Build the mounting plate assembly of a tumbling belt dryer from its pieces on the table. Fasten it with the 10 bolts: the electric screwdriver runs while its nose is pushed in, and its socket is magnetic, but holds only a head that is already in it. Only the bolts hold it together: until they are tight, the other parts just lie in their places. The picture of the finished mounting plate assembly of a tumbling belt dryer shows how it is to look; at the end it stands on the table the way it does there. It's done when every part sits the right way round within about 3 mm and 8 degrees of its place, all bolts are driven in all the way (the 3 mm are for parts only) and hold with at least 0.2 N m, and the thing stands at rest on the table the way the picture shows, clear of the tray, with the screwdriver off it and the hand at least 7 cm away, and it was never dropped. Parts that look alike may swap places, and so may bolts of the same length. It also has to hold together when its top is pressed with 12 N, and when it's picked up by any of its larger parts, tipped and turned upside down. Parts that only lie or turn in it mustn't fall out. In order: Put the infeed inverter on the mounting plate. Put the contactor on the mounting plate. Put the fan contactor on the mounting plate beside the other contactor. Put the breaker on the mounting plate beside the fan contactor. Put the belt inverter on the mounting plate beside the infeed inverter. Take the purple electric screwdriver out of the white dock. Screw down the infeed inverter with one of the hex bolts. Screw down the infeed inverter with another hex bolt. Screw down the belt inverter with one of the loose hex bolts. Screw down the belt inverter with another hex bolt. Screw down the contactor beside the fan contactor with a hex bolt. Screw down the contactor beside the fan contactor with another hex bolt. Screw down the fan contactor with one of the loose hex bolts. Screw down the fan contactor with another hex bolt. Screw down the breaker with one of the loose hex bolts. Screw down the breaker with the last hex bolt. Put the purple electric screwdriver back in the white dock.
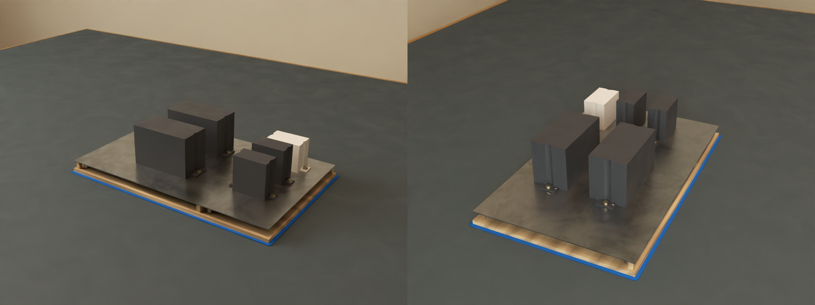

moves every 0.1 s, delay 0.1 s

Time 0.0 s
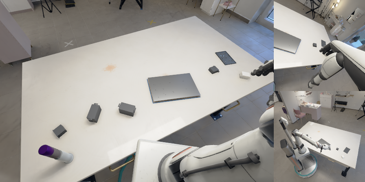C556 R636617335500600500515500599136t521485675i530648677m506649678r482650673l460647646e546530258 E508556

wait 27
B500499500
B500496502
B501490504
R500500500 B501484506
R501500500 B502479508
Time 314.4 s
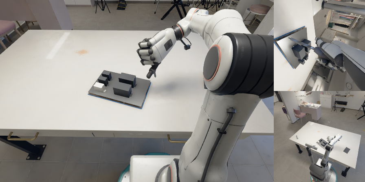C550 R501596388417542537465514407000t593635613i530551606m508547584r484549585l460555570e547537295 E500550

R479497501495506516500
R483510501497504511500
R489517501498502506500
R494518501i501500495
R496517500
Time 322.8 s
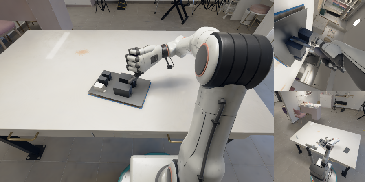C550 R486607391413523543455496411000t593635613i530550605m508547583r484549584l460555569e546540303 E500550

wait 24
R501500499
R501501499
R501502499
R500502499
hold
R500502500
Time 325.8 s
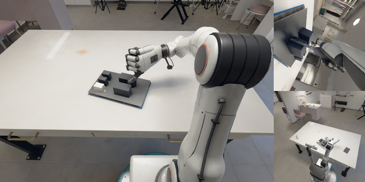C550 R486607391413524543455495411000t593635613i530550605m508547583r484549584l460555569e546540303 E500550

hold
hold
hold
R501502500
hold
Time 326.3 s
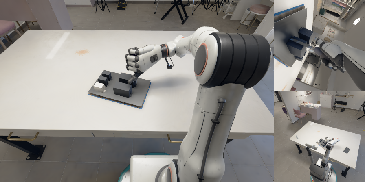C550 R486607391413524543455495411000t593635613i530550605m508547583r484549584l460555569e546540303 E500550

R502502500
R501502499
R500502498
R499502497
R498502497
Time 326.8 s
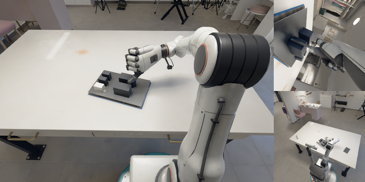C550 R486608391413524543455495411000t592636613i530550605m508547583r484549584l460555568e546541304 E500550

hold
hold
R501502500
R501502501
hold
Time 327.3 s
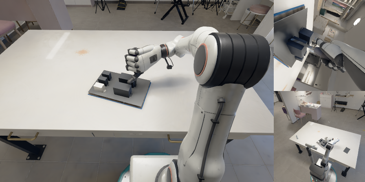C550 R485608391413525542455495411000t593636613i530550605m508547583r484549584l460555568e546540303 E500550

R500502500
R500502499
R501502498
R502502497
R502502497
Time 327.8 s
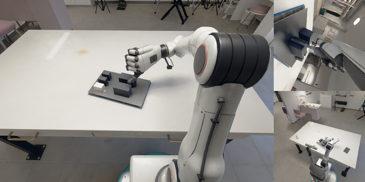C550 R485608391413525543455495411000t593635613i530550605m508547583r484549584l460555568e546541303 E500550

hold
hold
R501502499
R500502500
hold
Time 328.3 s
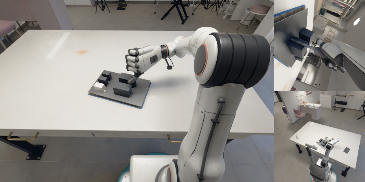C550 R486608391413524543455495411000t592635613i530550605m508547583r484549584l460555568e546541303 E500550

hold
hold
R501503499
hold
hold
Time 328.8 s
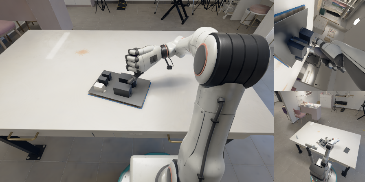C550 R485608391413525543455495411000t592635613i530550605m508547583r484549584l460555568e546541304 E500550

hold
hold
hold
hold
hold
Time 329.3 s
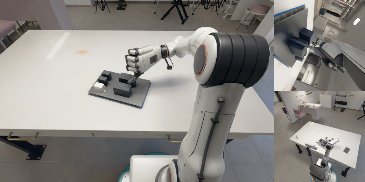C550 R485608391413525543455495411000t592635613i530550605m508547583r484549584l460555568e546541304 E500550

hold
R500503498
hold
R501502499
Ri500500494
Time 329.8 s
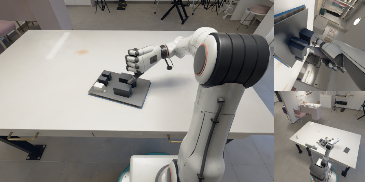C550 R485609391413525543455495411000t593635613i530550605m508547583r484549584l460555569e546541304 E500550

Ri500500494
hold
hold
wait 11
R501501498
R501499498
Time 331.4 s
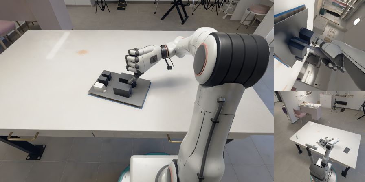C550 R485609391413525543455495411000t593635613i530550604m508547583r484549584l460555568e546541304 E500550

R502497498
R502496498
R502493498
R502490498
R502489498
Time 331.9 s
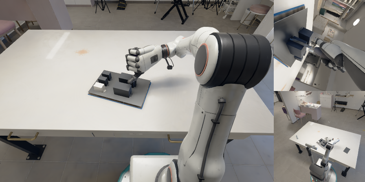C551 R486607391413523543455495411000t593635613i530550604m508546583r484549584l460555568e546540303 E500550

hold
R500498499
hold
hold
hold
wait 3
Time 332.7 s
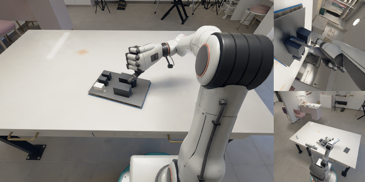C550 R486605390413523543455495411000t593635613i530550604m508546583r484549584l460555568e546540302 E500550

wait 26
R501496499
R501493499
R502488499
R504483498
R505476497500500499500
R505470497501500498500
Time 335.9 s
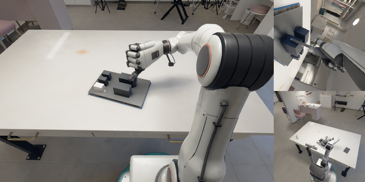C550 R487601390413523543455496411000t593635613i530550604m508546583r484549584l460555568e546539300 E500550

R506471493504497493500
R507477486509494487500
R508490481512491483500
R508504478513488480500
R511515478513486480500
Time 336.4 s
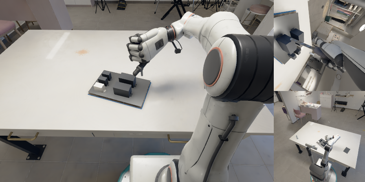C550 R490590385414532540463513408000t593635613i530550604m508546583r484549584l460555568e545535290 E500550

R513519477513485480500
R517521477512483480500
R521522477511482481500
R525524477509481481500
R528523477508480481500
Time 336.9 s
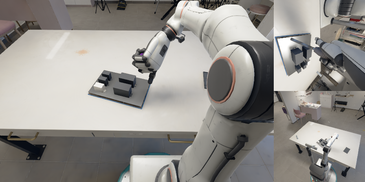C550 R499601372419552527499544410000t593635613i530550604m508546583r484549584l460555568e543532281 E500550

R533523477507478481500
R536523478506477482500
R540522480505477483500
R542520481504477483500
R545518483502477484500
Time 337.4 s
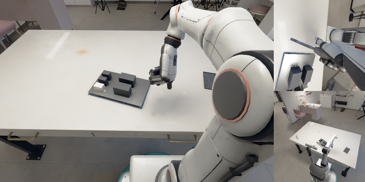C550 R517615360431572507546550427000t593635613i530550604m508547583r484549584l460555568e542531275 E500550

R547515486501476484500
R549513488500476484500
R550510489500476485500
R551507492499477486500
R552504495497477486500
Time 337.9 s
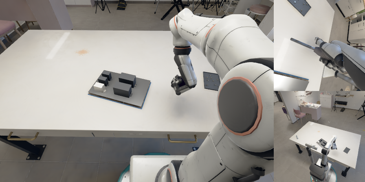C550 R544623352453587484582537457000t593635613i530550604m508547583r484549584l460555568e542531271 E500550

R551502498496477486500
R551500499496478486500
R552498501495477486500
R552495504494477486500
R551493507493477486500
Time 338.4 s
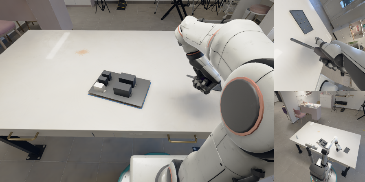C550 R573624350483592464599515493000t593635613i530550604m508547583r484549584l460555568e542531271 E500550

R549491510493477486500
R548489513491476486500
R546487515490477485500
R544485518490477485500
R541484520490477486500
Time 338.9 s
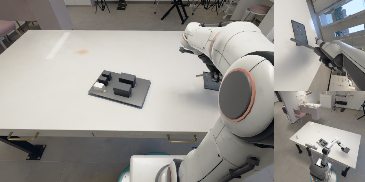C550 R604618356526582449593494537000t593635613i530550604m508547583r484549584l460555568e544531275 E500550

R538483522488477486500
R534483524487478486500
R530484527487479485500
R527485528487480485500
R523485529486480485500
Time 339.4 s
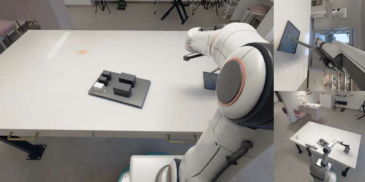C550 R623609367560561448572488569000t593635613i530550604m508547583r484549584l460555568e545532280 E500550

R520486529486480486500
R516492528486482486500
R512500526487484487500
R507508518491488491500
R503512507496493496500
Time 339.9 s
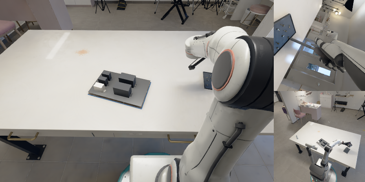C550 R634603383586529459544496590000t593635613i530550604m508547583r484549584l460555568e547534288 E500550

R501512501
R500509499
hold
R500500499501500502500
hold
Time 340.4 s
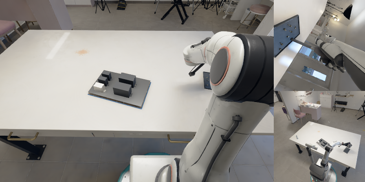C550 R635608385590524463538497592000t593635613i530550604m508547583r484549584l460555568e548535291 E500550

hold
hold
R499499500501500501500
hold
hold
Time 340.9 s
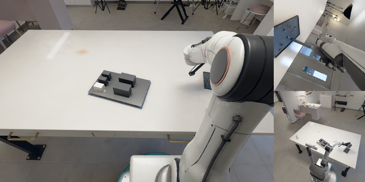C550 R635608385589525463539497592000t593635613i530550604m508547583r484549584l460555568e548535291 E500550

R500498499
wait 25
R500500499
R499501499
R498502500
R498503501
R499503500
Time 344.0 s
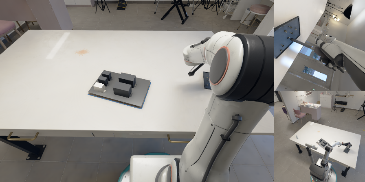C550 R635610386589525463539497592000t593635613i530550604m508547583r484549584l460555568e548535291 E500550

R500502499
R500501499
hold
R499500499
hold
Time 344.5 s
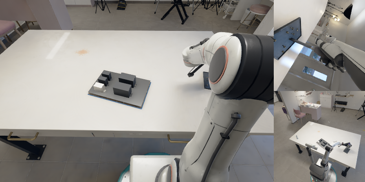C550 R635611386589525463539497592000t593635613i530550604m508547583r484549584l460555568e548536292 E500550

R500500499
R500500499
R500500499
R500499499
hold
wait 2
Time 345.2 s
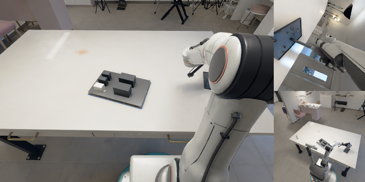C550 R635611386589526463539497592000t593635613i530550604m508547583r484549584l460555568e548536292 E500550

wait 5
R500499498
hold
R501499497
R502499498
R503499500
R504500503500499501500
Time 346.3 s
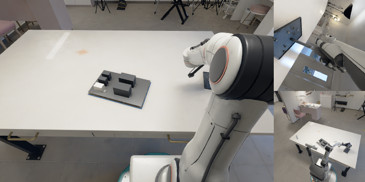C550 R636611386589526463539497592000t593635613i530550604m508546583r484549584l460555568e548536292 E500550

R506500506500498501500
R507499508
R507499509501498500500
R508499508501498499500
R508499508
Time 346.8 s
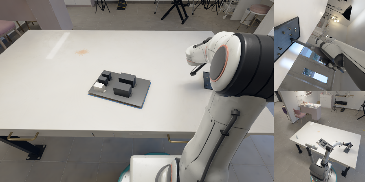C550 R639611389590527466536497593000t593635613i530550604m508546583r484549584l460555568e549536294 E500550

R508499508500498500500
R508500508
R508499508501498500500
R508499509501497500500
R508499508
